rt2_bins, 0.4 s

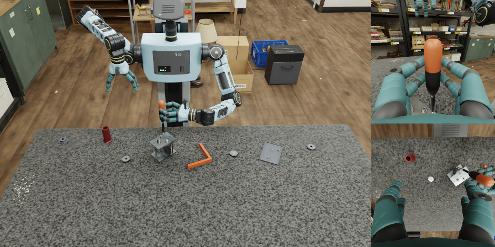R 389 -224 381, 0 0 -100, 0 100 0, 112, tips 19 -66 131, 19 66 131, -19 66 131, -19 -66 131. L 402 -41 248, -26 -97 -2, -97 26 0, 24, tips 19 20 130, 19 -20 130, -19 -20 130, -19 20 130. Base. Camera 1596 50 1146, -77 1 -63, 2 100 0

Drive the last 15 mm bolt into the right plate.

0 128 128 128 128 128 128 0 128 128 128 128 128 128 128 128 128 128 128 128 127 128 124 128 128 128 235 128 128 128 128 128 128 128 128 128 128 128 128 128 128 128
